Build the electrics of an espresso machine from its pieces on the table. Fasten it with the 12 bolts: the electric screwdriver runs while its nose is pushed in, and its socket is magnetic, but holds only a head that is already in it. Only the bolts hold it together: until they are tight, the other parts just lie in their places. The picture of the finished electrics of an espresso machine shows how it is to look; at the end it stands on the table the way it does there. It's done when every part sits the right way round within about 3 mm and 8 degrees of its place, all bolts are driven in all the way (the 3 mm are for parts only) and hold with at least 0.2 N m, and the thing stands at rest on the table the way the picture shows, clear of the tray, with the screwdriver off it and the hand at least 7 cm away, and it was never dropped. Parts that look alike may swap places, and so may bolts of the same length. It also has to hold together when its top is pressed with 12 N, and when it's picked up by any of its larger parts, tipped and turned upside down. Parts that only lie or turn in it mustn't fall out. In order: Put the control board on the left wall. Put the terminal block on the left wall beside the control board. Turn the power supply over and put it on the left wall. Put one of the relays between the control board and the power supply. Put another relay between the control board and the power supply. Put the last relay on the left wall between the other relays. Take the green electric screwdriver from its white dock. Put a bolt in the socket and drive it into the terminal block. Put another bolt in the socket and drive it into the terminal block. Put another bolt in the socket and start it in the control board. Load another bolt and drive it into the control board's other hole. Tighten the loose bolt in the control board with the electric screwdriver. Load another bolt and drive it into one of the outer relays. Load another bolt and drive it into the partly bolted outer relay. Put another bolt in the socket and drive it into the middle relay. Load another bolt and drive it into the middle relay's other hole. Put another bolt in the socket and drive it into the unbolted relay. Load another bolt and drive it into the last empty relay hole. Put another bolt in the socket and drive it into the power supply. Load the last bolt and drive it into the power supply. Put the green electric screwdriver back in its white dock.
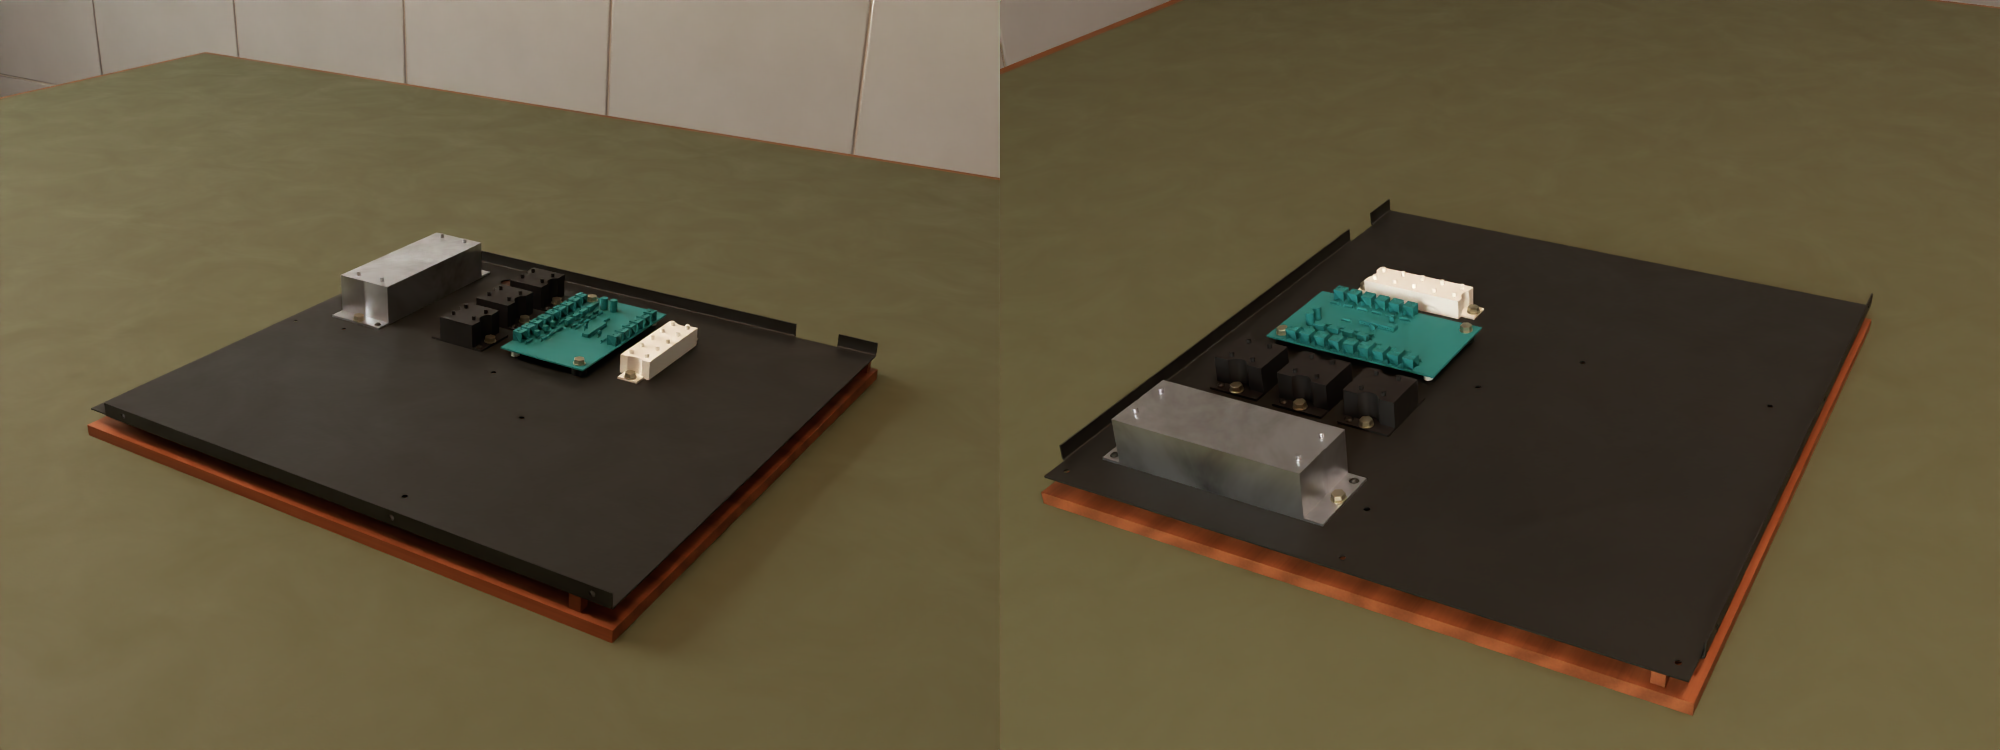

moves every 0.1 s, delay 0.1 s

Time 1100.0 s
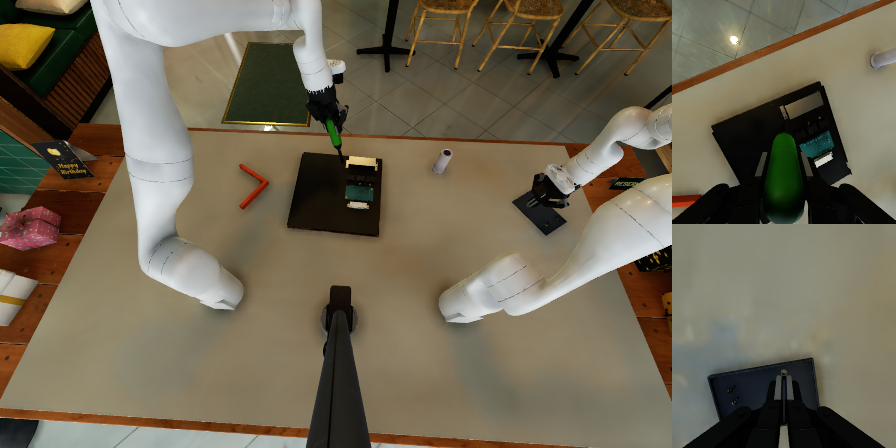C565 R659691359493600500466498594002e647552311 L496656405526597496586475455031e445546346

R451495506501505506500 L454498493493488488500
R450496506501505506500 L454499484492488489500
R449496506500505506500 L458499474492489489500
R448497505500505506500 L461499468493490490500
R447497505501505506500e485494508 L468500466493492492500
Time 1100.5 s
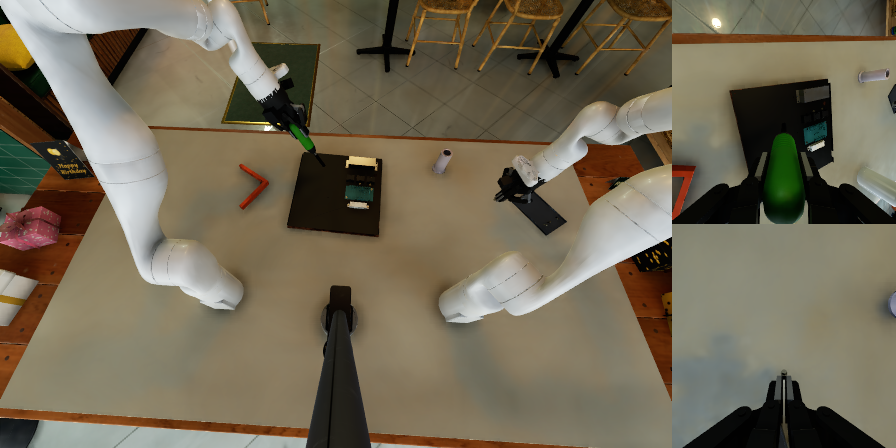C565 R632689363483598502476494597002e639547313 L472656398547588492585452479031e424541343

R448498506501505506500 L474501468494494493500
R449499506500505506500 L484504474495496495500
R448499505500505506500 L493508482497497497500
R449499504501505506500 L500508490498499499500
R450498505501504506500 L501506497
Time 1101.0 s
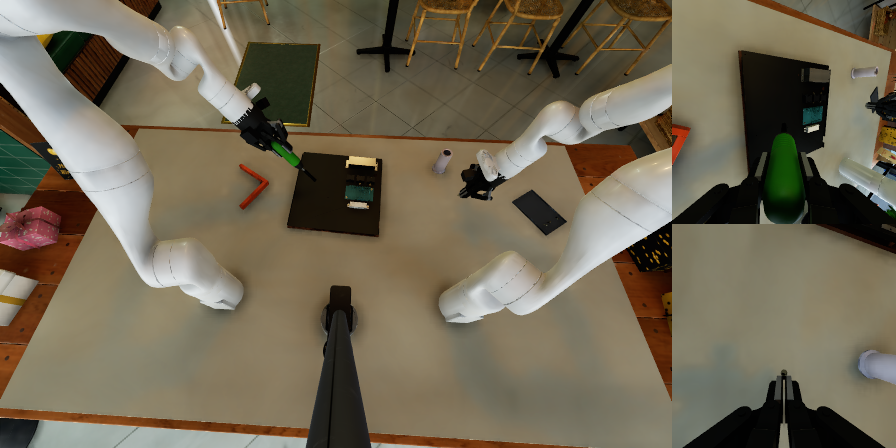C565 R603688366473596504486491599002e631545318 L463659384557582490582443491031e414538336

R450499506500504506500 L502503500
R449500505499505506500
R449499505500505506500
R449499505500505506500
R450500505500505507500
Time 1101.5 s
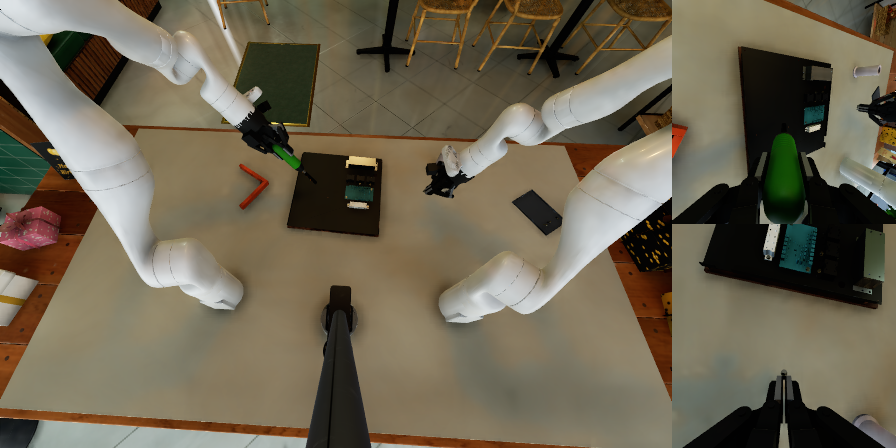C565 R575688369464593507496491599002e625546326 L464660384556582490582443491031e415538337

R450502505499504507500
R450501507500504506500
R450500508500505506500
R449500507499505506500
R449500506499504506500
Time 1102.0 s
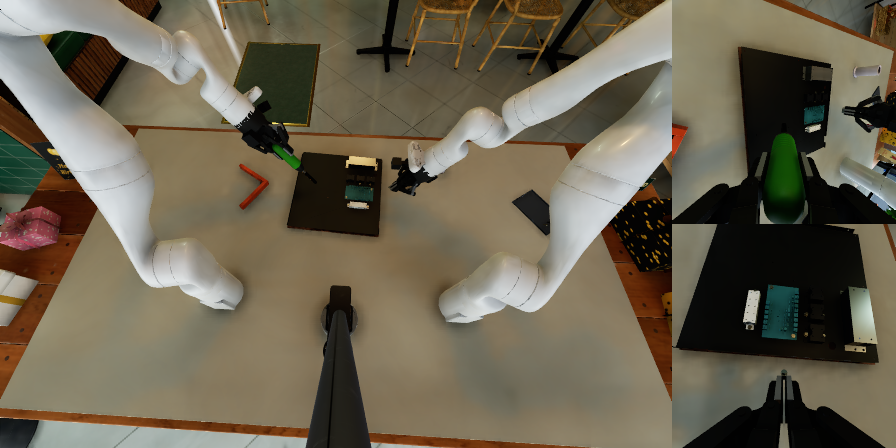C565 R548688372454588509506493600002e619550338 L463660384556582490582443491031e415538337

R450500506499504506500
R450501506499505506500
R449503506499505506500
R448504504499504506500
R449505505500504507500
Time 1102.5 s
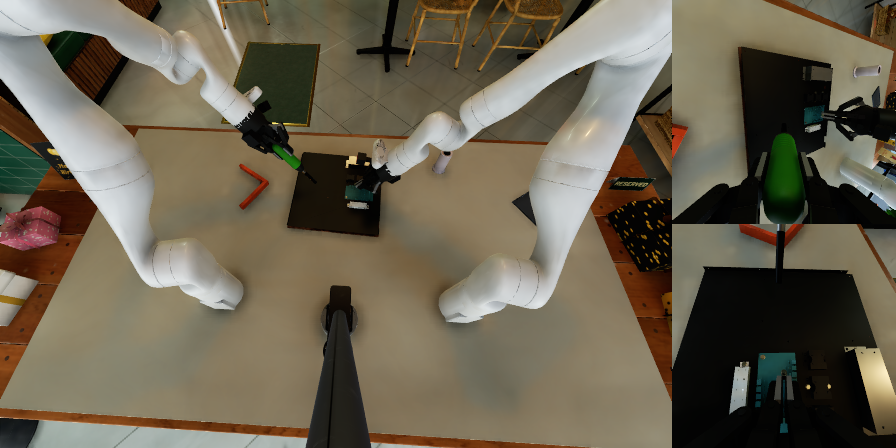C565 R520690376446583511515497599002e607557351 L463660384556582490582443491031e415538337

R451506506499504506500
R455507506499504506500
R459506505499503505500
R470505503500503504500e489520517
R482502503500502503500
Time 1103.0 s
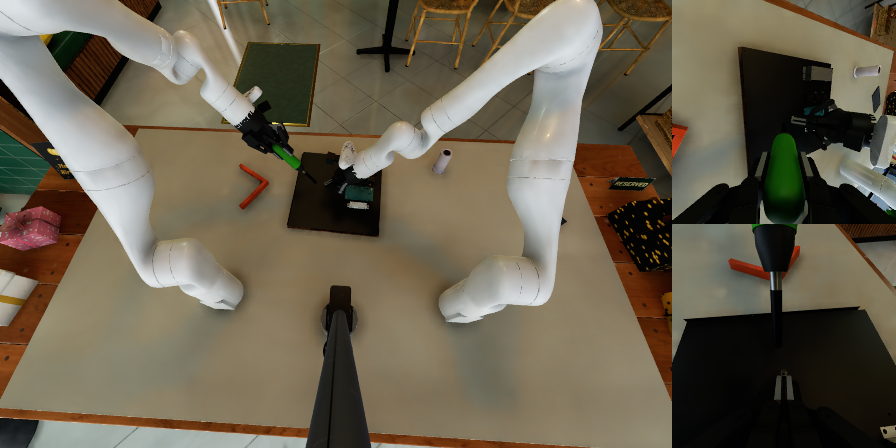C565 R495693378438577513521501598002e595568364 L464660384556582490582443491031e415538337

R492501501
hold
hold
hold
hold
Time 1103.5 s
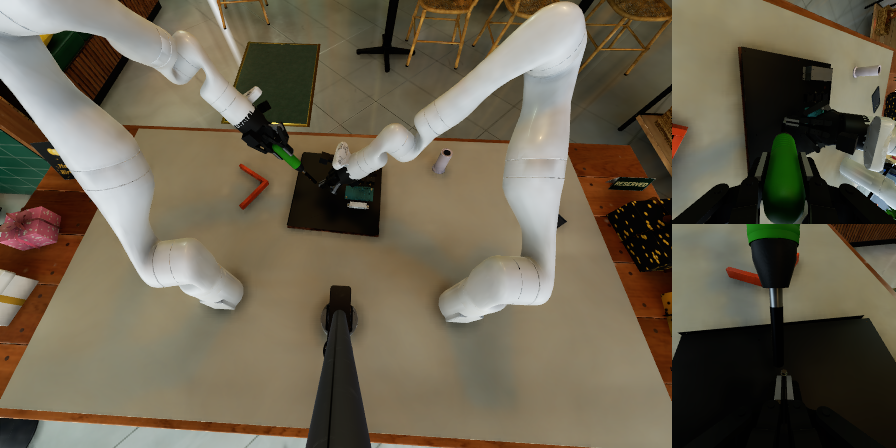C565 R492693379437576514522501597002e594572367 L463660384556582490582443491031e415538337

hold
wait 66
R499500499
R498500498
R497499497
R496498498
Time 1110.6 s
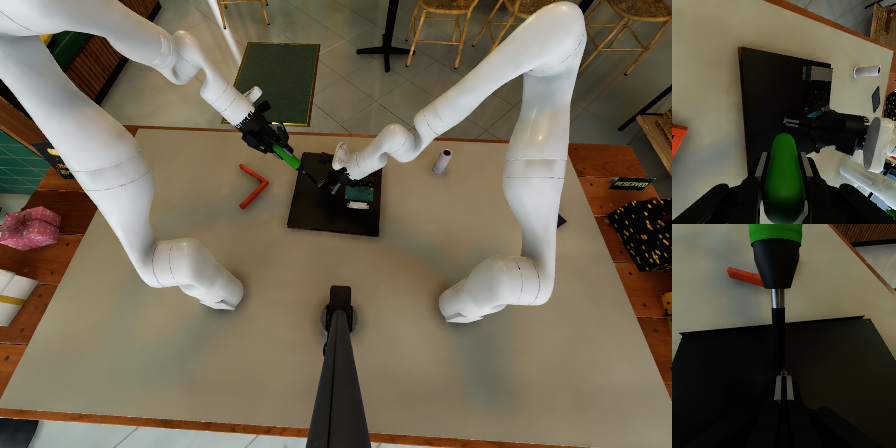C565 R491693378437576514522501597002e593572367 L463660384556582490582443491031e415538337

R497496499
R497496500
R498496500
R498497500
hold
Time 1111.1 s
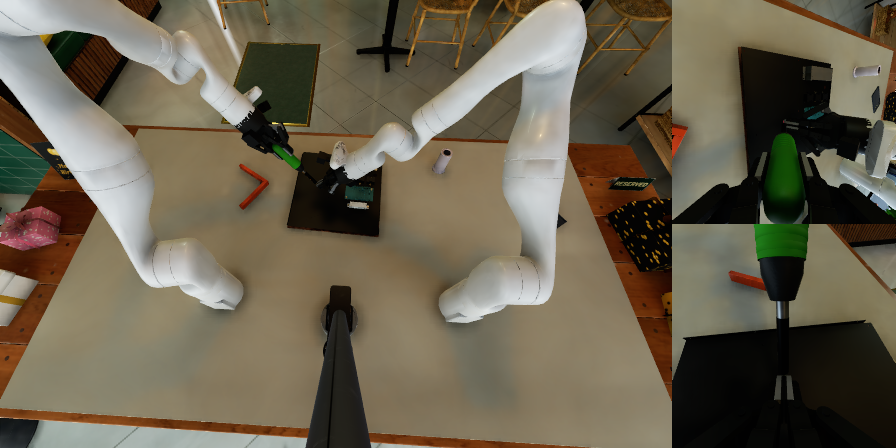C565 R490692378437577514523501597002e591570366 L463660384556582490582443491031e415538337

R499498500502503500500
R499498500505507499500
R499499499506508499500
R499499500506508499500 L500500499500500499500
R499499499506508499500
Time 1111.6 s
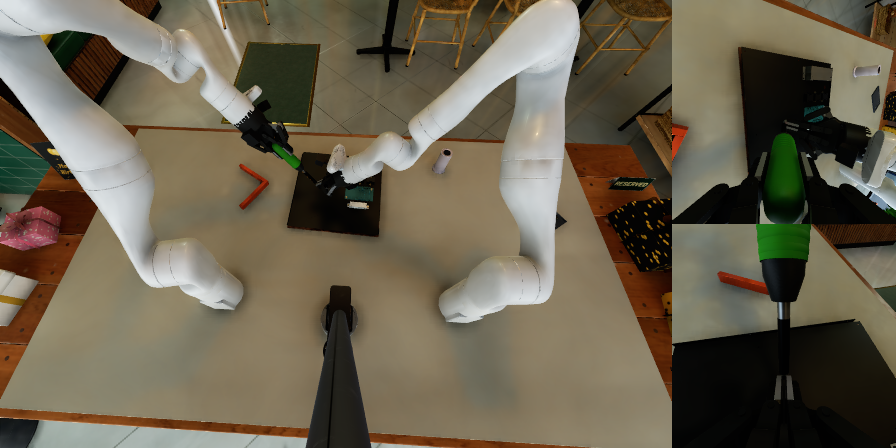C565 R490691378440576525532494595002e588570365 L463660384556582490582443491031e415538337

R499499499506508499500e483504503
R500500500505508499500
R500501500505508499500 L501500500
hold
hold
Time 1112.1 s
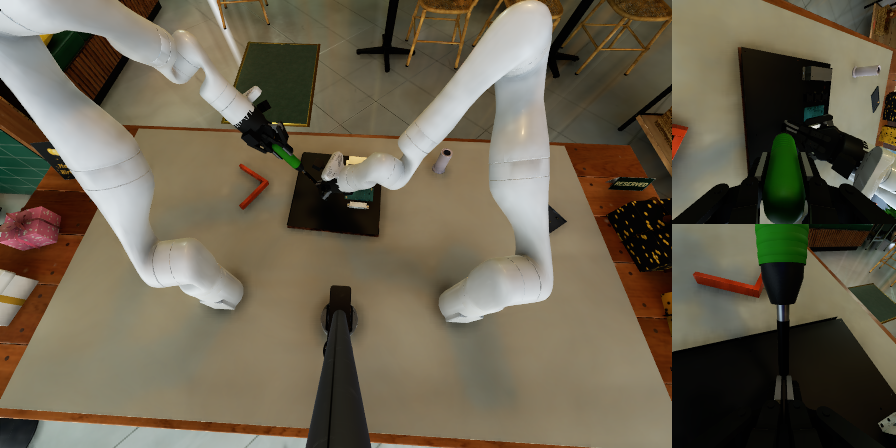C565 R489691377446574540544485588002e579571366 L463660384556582490582443491031e414538337

hold
hold
hold
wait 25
R499500500500500500514
R499500500500500500503
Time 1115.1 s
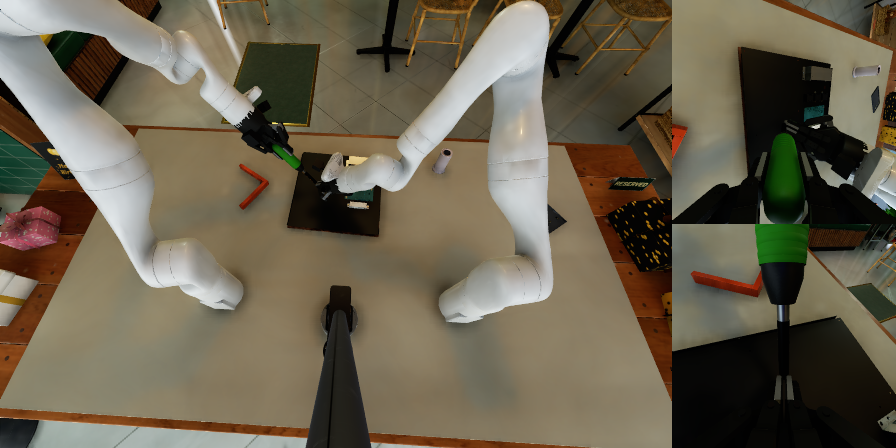C565 R489691377446574540545485588002e578571366 L463660384557582490582443491031e414538337

R500499500
R502497498
R505494497499499500500 L498497501
R506491496498497501500 L496494501
R508489497497495501500 L494492501
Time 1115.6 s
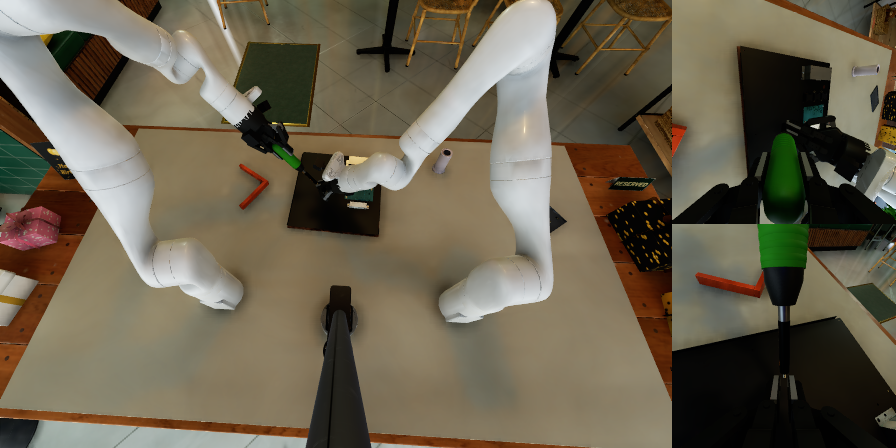C565 R490690376446574539544485589008e579570365 L463659384557582490581442491031e414538338

R508490497495493501500 L494492501
R508490499493491501500 L496494501
R508491499493490501500
R508491499494490501500
R507493499494491501500 L500499500
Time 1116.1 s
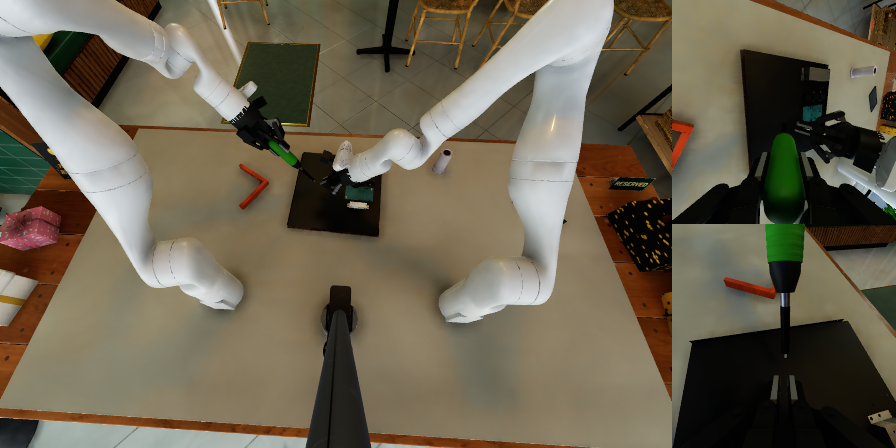C565 R495684375440576523530495595008e592562359 L461657384557582490581442491031e414537336

R505494500495493501500
R504496499496495501500
R503497500
R501499500499499500500
hold
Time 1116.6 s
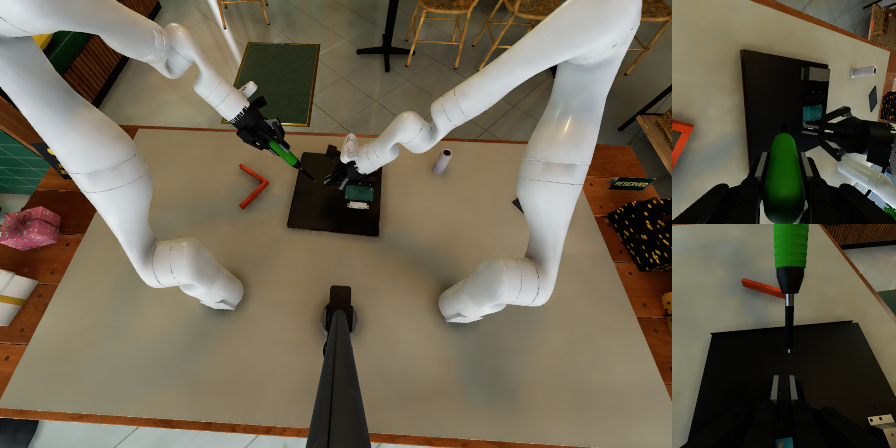C565 R497682374437577512521502598008e597560356 L461657384557582490581442491031e414537336

hold
hold
hold
hold
hold
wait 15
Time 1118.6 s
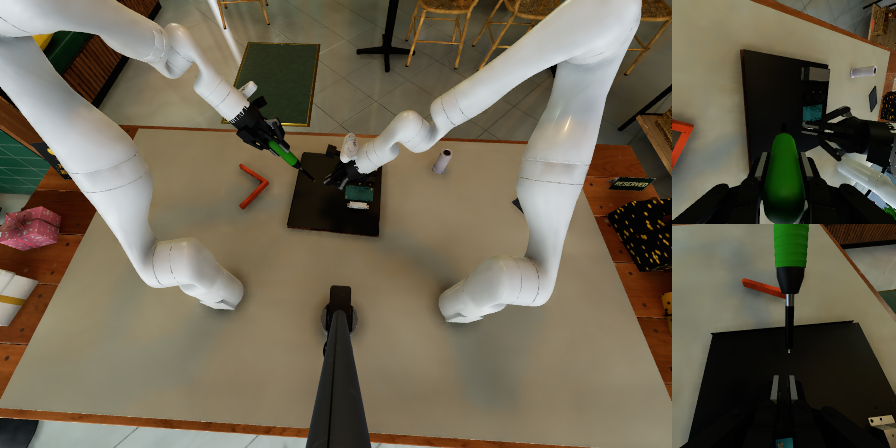C565 R497682374437577512521502598008e597559356 L461657384557582490581442491031e414537336

hold
hold
hold
hold
hold
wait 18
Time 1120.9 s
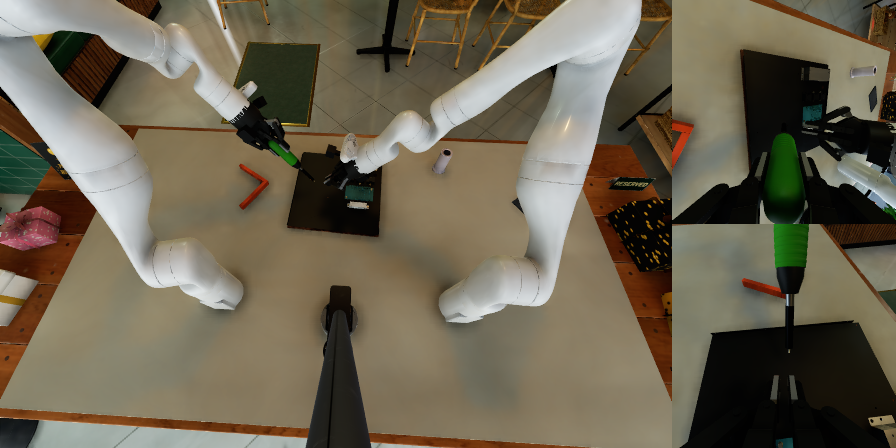C565 R497682374437577512521502598008e597559356 L461657384557582490581442491031e414537336

hold
hold
hold
hold
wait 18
R501500500499500500506
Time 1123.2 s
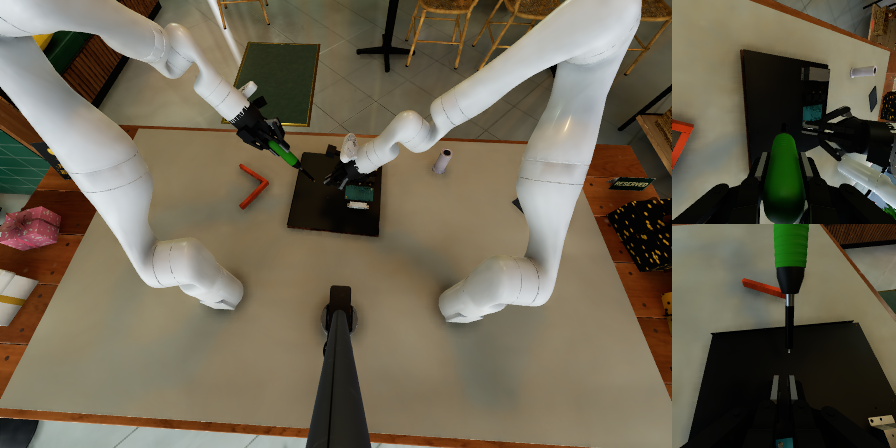C565 R497682374437577512521502598008e597559356 L461657384557582490581442491031e414537336

R506500500498503500500 L504499501500500501500
R513501500495507500500 L509499502501500503500
R525503500490513499496 L519498503502500506500
R536503501486518499500 L527497505502500509500
R544503500483522499500 L532496505502500510500
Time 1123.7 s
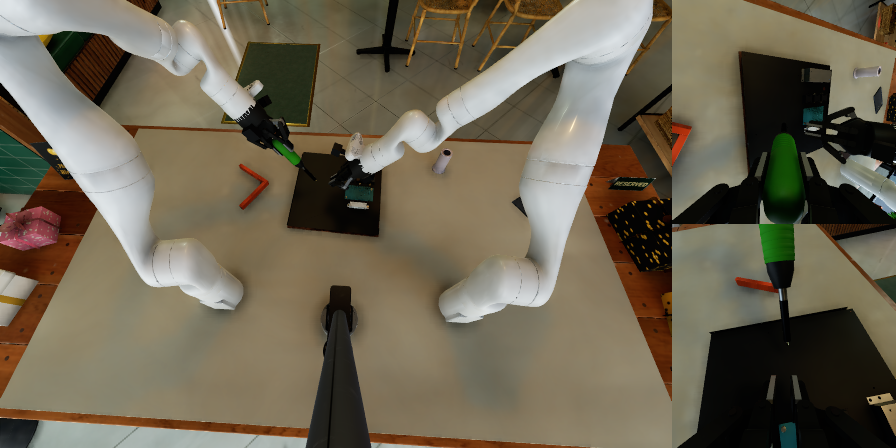C565 R503682374439578512532510594014e600558354 L465657385553584491584446491031e417537334

R547503500482525498500 L532495505503500510500
R548503499481526498500 L532496505503500510500
R548502501482527498500e497480474 L532496505503500510500
R549503499483527498500 L532497506503500510500
R548503497484527498500 L532496506503500510500
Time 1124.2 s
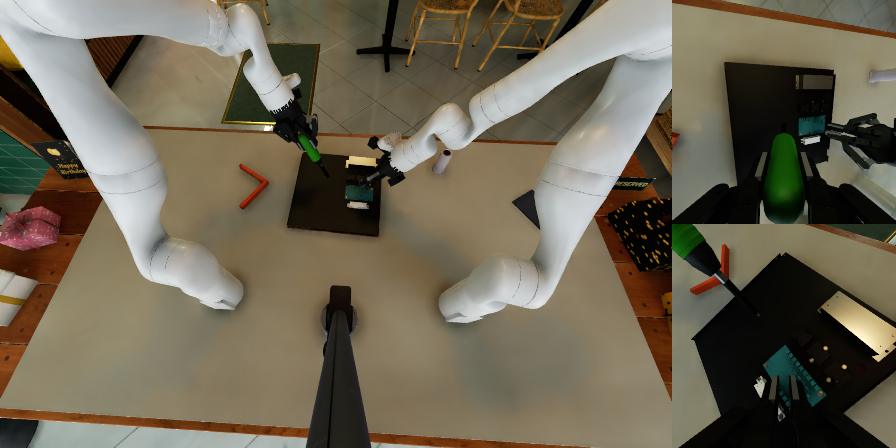C565 R528683374447584513570535562011e605549342 L483655387536593495593464489031e431536332

R549503497484528498500 L535496506503500511500
R549502496484528497500e484486481 L537496506503500512500
R549503496485528497500 L540497506503500513500
R548503496486528497500 L540498507503500513500
R549503496486529497500 L535501506502500511500
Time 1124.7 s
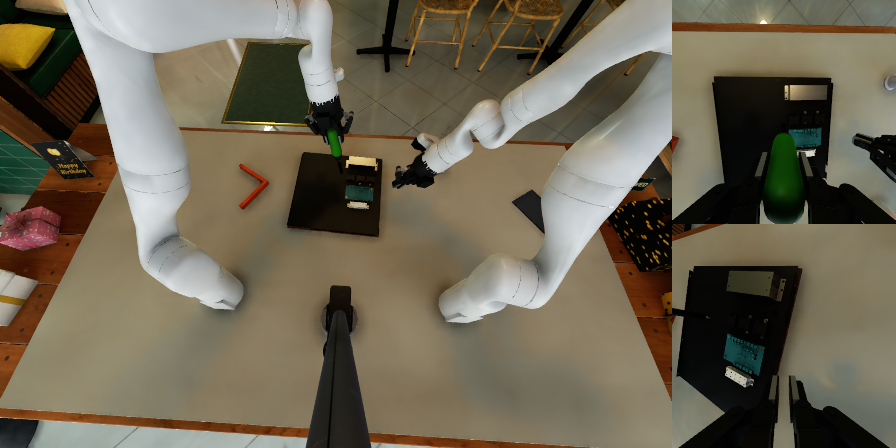C565 R554684372456589513590544506011e602542331 L502653391515599500598486488031e449541334

R548503497487529497500 L526503504502500508500
R549503497488529497500 L515504503502500504500
R549502496488529497500 L507503501501501502500
R549503495488530497500
R549504495489530497500
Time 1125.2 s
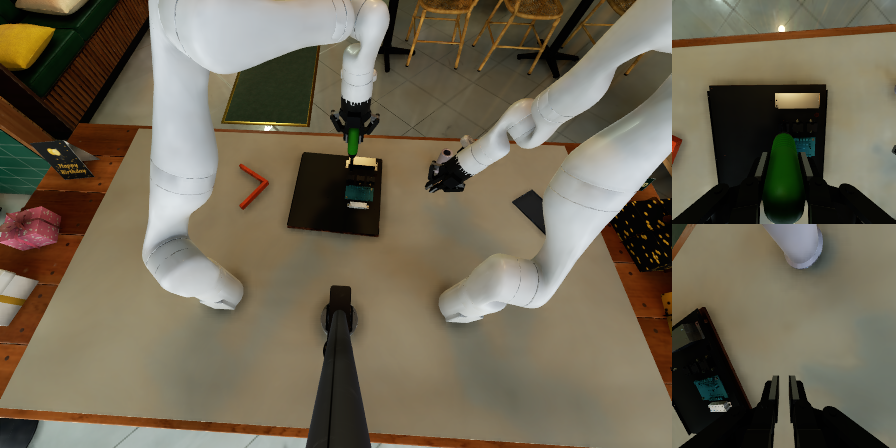C565 R580685370466593513578536448011e600539328 L514654392501600503599499487031e464548337

R550504495490530497500
R550503495491530496500 L500499500
R549503493491530496500
R549504493492531497500
R548505493493531497500
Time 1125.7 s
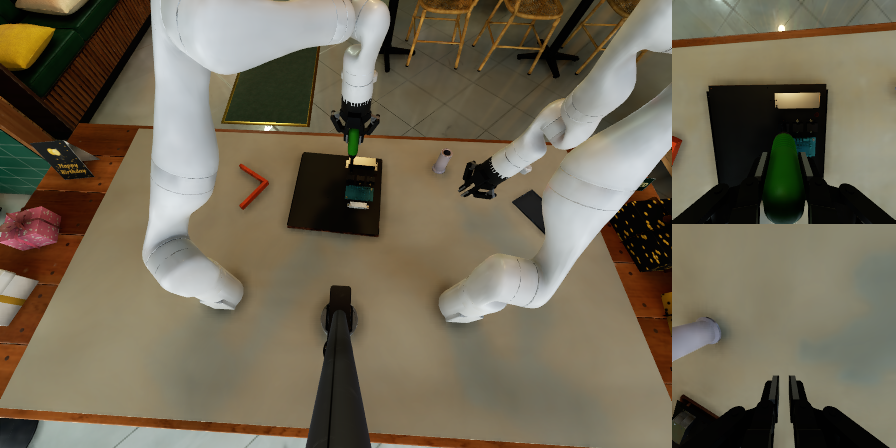C565 R607687367478597512536520409011e600540329 L514654392501600503599499487031e464548337

R548505493493531496500
R548504492494531497500
R548503492495531497500
R550502492496531496500e504511516
R548503492496531496500
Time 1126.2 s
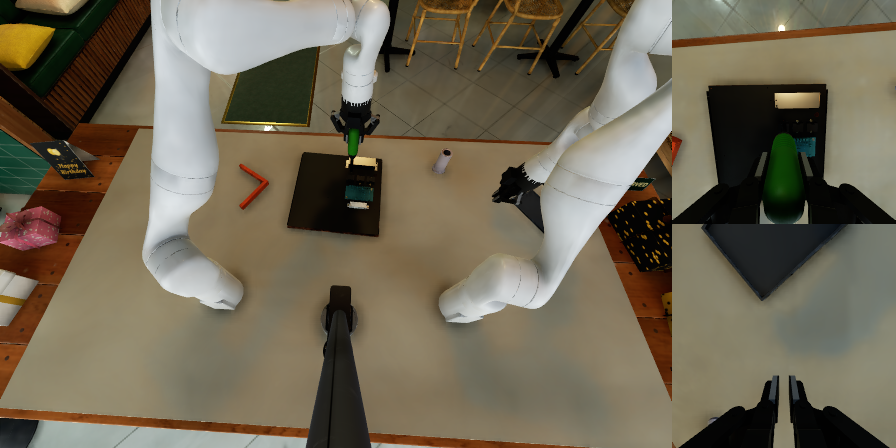C565 R634689363490599511478508403011e603544336 L514654392501600503599499487031e464548337

R548503492497532496500
R547503492498532497500
R548502490499531497500
R548502491499531496500
R548503491500532496500
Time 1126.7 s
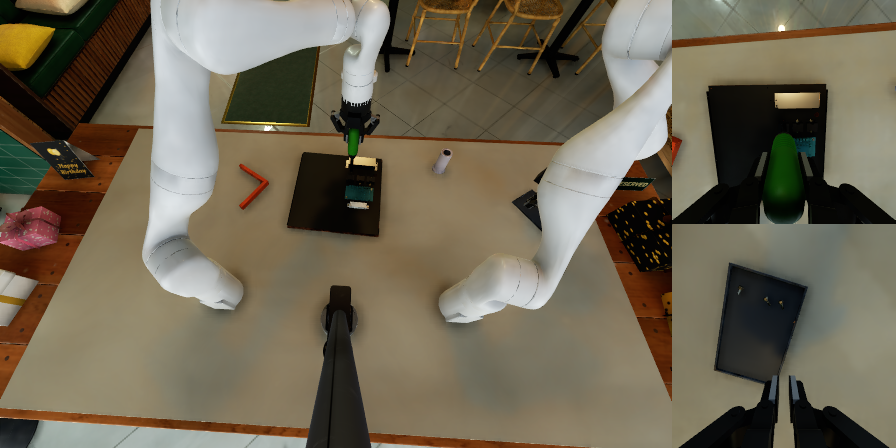C565 R660690358501600508427507432011e609552344 L514654392501600503599499487031e464548337

R546505490501531496500
R541506490501526496500
R531506493501520497500
R519506495501512498500
R509505497501505499500
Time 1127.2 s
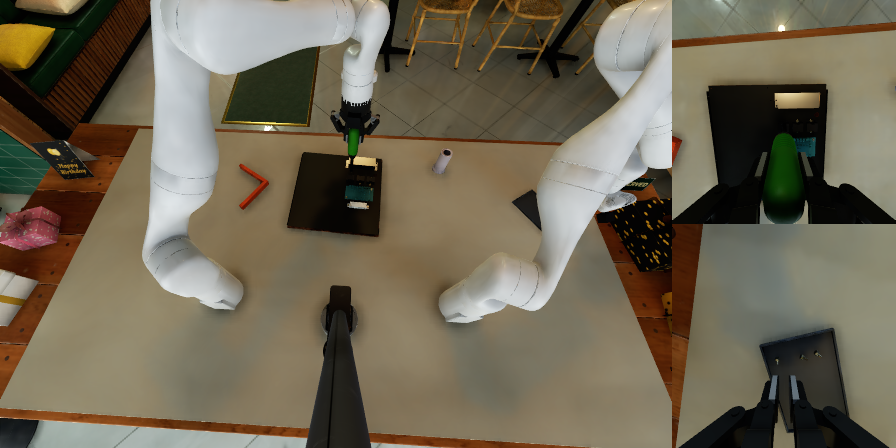C565 R683693353511599506403512477011e617561352 L514654392501600503599499487031e464548337

R502503500
hold
hold
hold
hold
R500500500
